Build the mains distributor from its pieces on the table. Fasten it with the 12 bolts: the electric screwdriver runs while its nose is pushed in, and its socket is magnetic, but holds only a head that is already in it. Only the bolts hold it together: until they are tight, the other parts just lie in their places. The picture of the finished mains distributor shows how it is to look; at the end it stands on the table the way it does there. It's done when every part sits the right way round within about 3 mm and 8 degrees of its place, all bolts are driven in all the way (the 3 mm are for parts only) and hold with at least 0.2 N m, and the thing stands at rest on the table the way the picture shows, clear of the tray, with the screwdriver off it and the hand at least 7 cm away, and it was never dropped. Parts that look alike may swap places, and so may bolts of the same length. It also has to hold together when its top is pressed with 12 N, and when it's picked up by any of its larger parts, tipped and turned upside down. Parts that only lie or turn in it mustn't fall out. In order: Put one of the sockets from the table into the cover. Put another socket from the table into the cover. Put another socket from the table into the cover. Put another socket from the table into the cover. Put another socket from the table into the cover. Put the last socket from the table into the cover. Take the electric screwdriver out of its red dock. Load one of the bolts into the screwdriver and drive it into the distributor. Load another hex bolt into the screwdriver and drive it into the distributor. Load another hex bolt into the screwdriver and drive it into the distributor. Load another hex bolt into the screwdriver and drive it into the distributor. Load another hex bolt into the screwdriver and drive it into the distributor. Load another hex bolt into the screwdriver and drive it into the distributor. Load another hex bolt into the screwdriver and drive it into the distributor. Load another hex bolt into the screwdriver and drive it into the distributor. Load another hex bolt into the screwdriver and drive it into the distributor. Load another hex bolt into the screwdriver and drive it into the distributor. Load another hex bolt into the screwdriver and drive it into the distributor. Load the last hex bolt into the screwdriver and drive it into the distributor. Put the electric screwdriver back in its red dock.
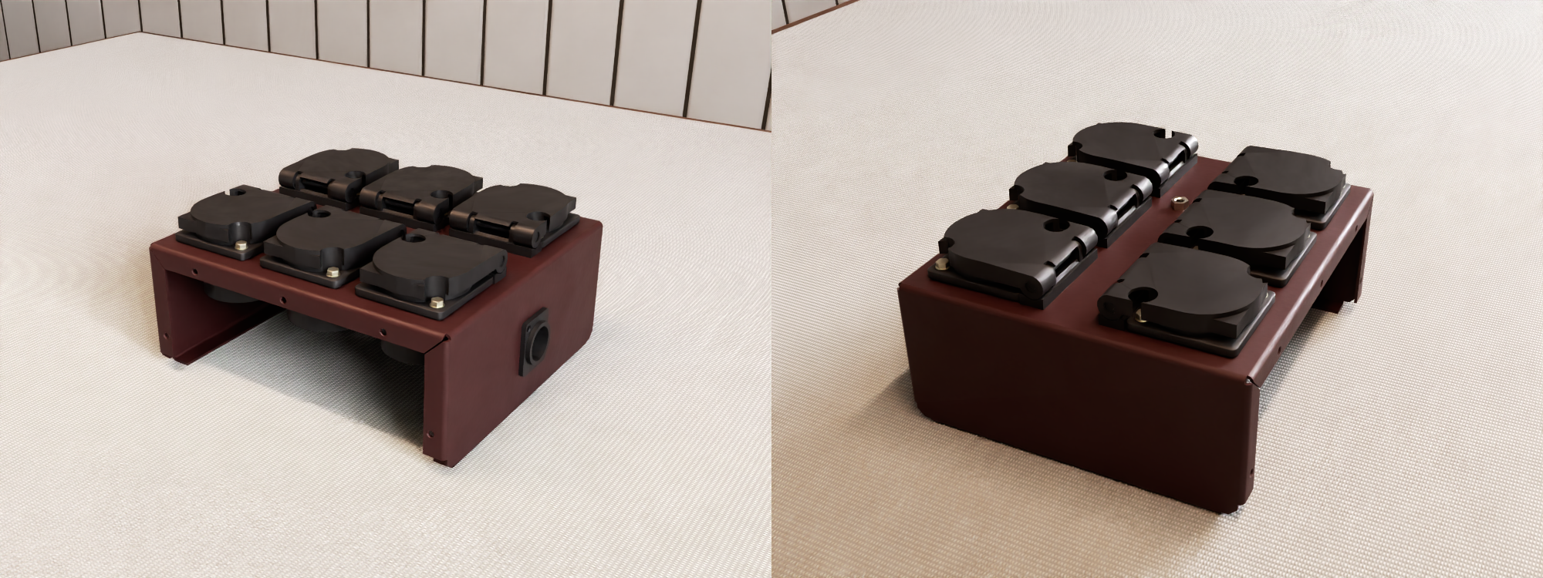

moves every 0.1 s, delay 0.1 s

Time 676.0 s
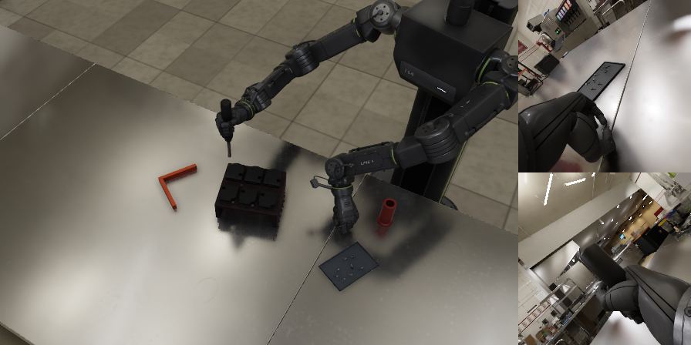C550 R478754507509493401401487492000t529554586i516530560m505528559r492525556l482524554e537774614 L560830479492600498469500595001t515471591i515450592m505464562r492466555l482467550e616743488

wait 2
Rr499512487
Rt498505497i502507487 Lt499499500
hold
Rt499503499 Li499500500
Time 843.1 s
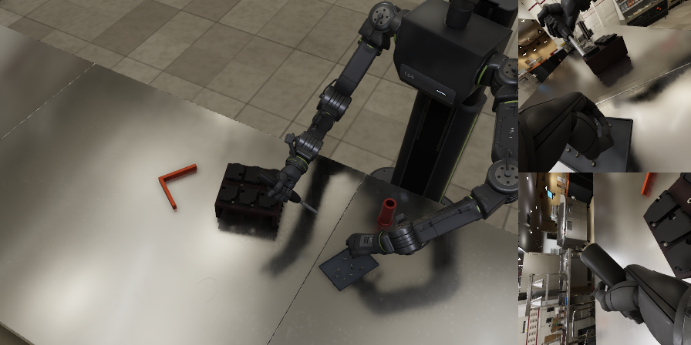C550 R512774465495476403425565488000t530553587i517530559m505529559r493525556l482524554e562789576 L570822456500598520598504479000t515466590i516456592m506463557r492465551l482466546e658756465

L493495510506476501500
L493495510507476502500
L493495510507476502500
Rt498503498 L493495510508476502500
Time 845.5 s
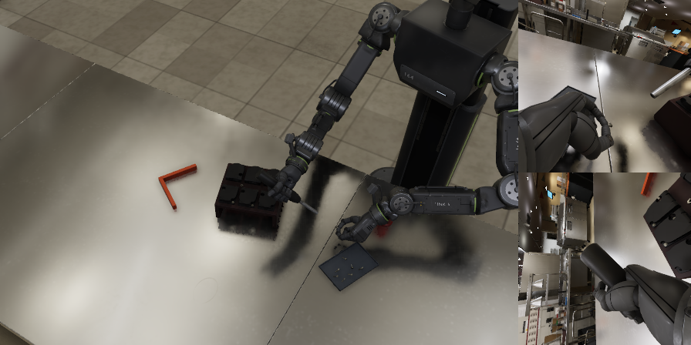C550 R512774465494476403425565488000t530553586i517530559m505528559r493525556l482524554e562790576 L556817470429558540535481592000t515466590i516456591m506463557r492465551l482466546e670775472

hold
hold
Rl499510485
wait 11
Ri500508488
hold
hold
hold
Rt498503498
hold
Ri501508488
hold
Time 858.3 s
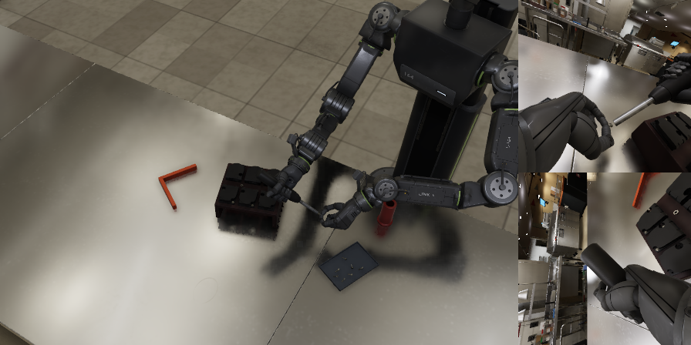C550 R511775465486486402426567501000t529554586i517530559m505529559r493525556l482524554e564789573 L543804473424553537533483593000t515466590i516456592m506463557r492465551l482466546e660774473

hold
hold
hold
Rm501509489
hold
hold
hold
Ri501508488m500509489
hold
Rm499509489
hold
Rl499510484
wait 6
Ri500508488
hold
hold
Rt498502498
Rt498503498l500511484
hold
Ri501508487
Rt499503498
hold
Rt498504498
Ri502508488
Rr498512486
Rl499510485
Rt500502499 L500499502
Rt500501499 L499498502
hold
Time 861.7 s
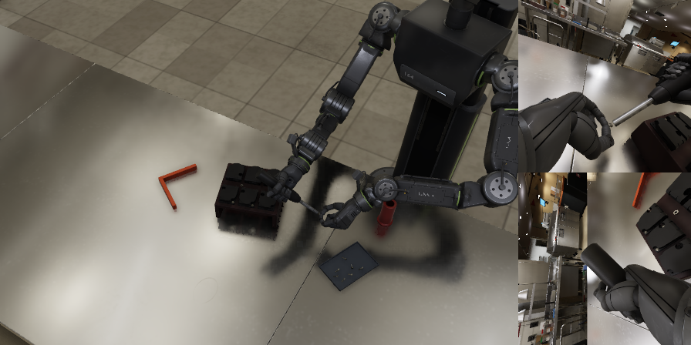C550 R511775465486486402426567501000t529554586i517530560m504529559r492525556l482524554e564789573 L543804473424553537533483593000t515466590i516456592m506463557r492465551l482466546e659774473

L499497502
hold
L499498502
L499498501
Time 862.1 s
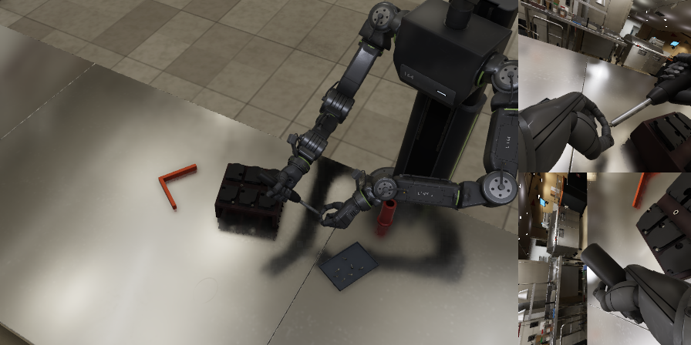C550 R511775465486486402426567501000t530553586i517530560m504529559r492525556l482524554e564789573 L542804473424553537533483593000t515466590i516456592m506463557r492465551l482466546e659774473

hold
hold
Ri501507487m501509488r499512487
hold
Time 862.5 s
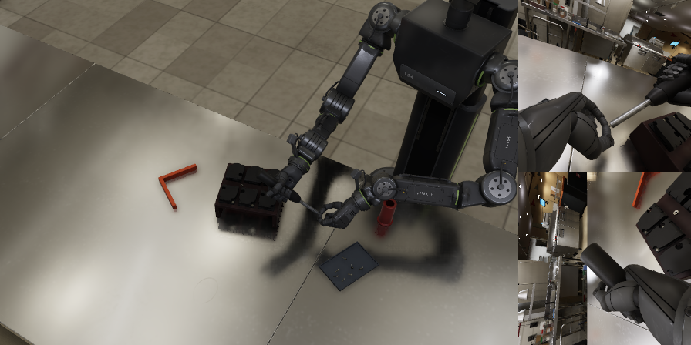C550 R511775465486486402426567501000t530553586i517530559m505528559r492525556l482524554e564789573 L542803473424553537533483593000t515466590i516456592m506463557r492465551l482466546e659774473

hold
hold
Rm500509489
hold
Rm499509489
hold
Rl499510485
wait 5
Ri500508488
hold
hold
Rt499502499
Rm500509489
Rt498503499i501508488
hold
hold
Rt499504498
hold
hold
Rt498504498
Ri502507487
Rt498504497
hold
Rt499502499
Rt500501499
hold
Rt499502499
hold
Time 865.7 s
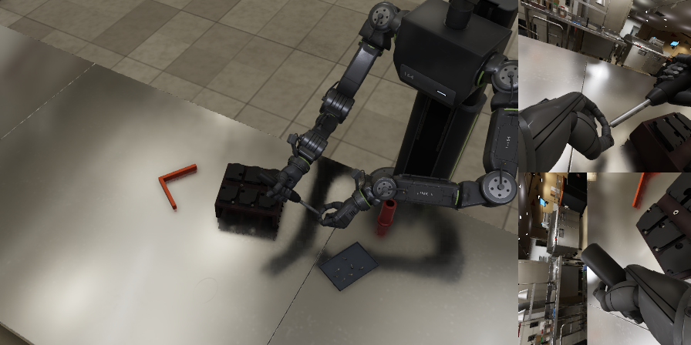C550 R511775465486486402426567501000t530553586i516530559m505529559r493525556l482524554e564789573 L542803473424553537533483593000t515466590i516456592m506463557r492465551l482466546e659774473

hold
hold
Rt499502499
Ri501508488
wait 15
Ri500508488
hold
hold
hold
Rt499503499
Ri501508488
Rt498503498 Lt499498500
hold
Rt498504498
Rt498504498 Lt500498499
hold
hold
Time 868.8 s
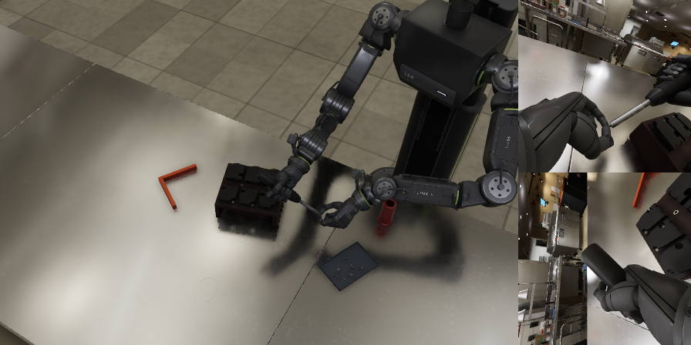C550 R511775465486486402426567501000t529554586i516530560m505529559r493525556l482524554e564789573 L542803473424553537533483593000t515466591i516456592m506463557r492465551l482466546e659774473

Ri502507487
Rl500511484
hold
Rt499502499 L500499501t500499499i501503498
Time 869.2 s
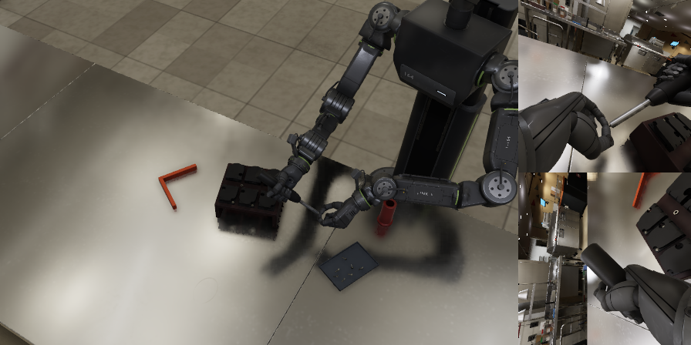C550 R511775465486486402426567501000t529554586i517530560m505529559r493525556l482524554e564789573 L542803473424553537533483593000t515466591i516456592m506463557r492465551l482466546e659774473

Rt500501499 Lt500499500i500501500
Lt500501500i500499500
Lt500501500i499498500
Lt500503500i500497500
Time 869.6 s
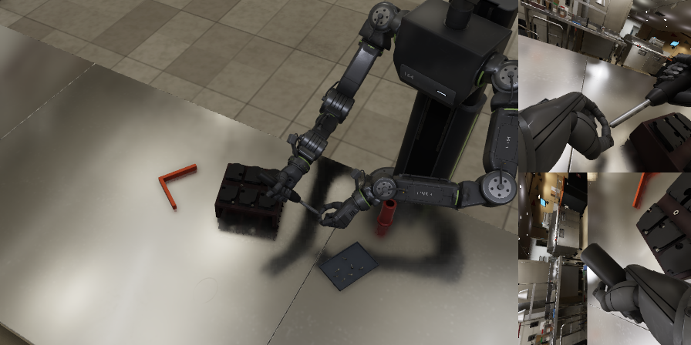C550 R511775465486486402426567501000t530553586i517530559m505529559r493525556l483524554e564789573 L542803473424553537533483593000t515467591i516456592m506463557r492465551l482466546e658774473

Lt500503500i500497500
Rl499510485 Lt500504500i499495500m500500502r500500502l500500501
Li499496500m500500504r500501502l500501502
Lr500501502
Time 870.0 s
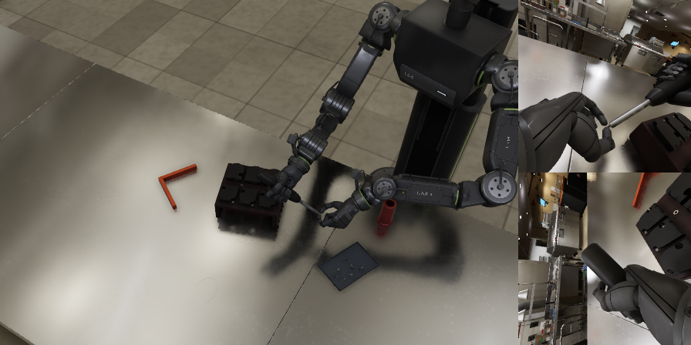C550 R511775465486486402426567501000t530553586i517530559m505529559r493525556l482524554e564789573 L542803473424553537533483593001t515470591i515451592m506463558r492466552l482466547e658774473

Ri501508488 Lm499500502r500500503l500501502
Lm499500502
L502500501
R500497501l499510485 L503501501
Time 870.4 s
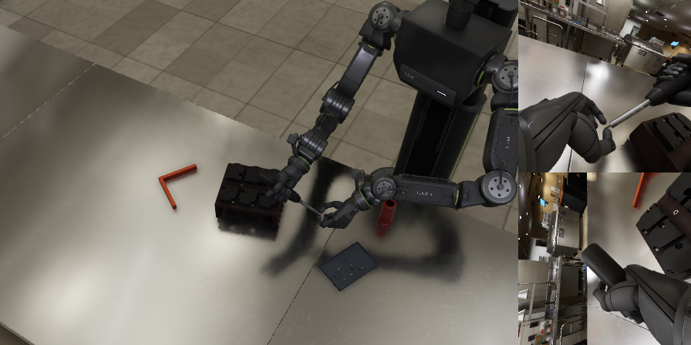C550 R511775465486486402426567501000t530553586i517530559m505529559r493525556l482524554e564789573 L542803473424553537533483593003t515472591i515449592m505463561r492466555l482468549e658774473

R496493502501500501500 Ll501500501
R492488503501500504500
R492486504502499510500
R496486504502497515500
